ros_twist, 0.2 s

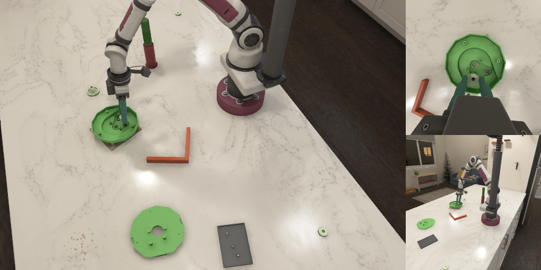R 413 -36 62, 14 10 -99, -8 -99 -11, 28. Camera 464 763 943, -23 -56 -80, -92 39 -1

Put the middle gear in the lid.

twist: {linear: {x: 0.000, y: 0.000, z: -0.015}, angular: {x: 0.00, y: 0.00, z: 0.00}}
gripper: {position: 0.000}
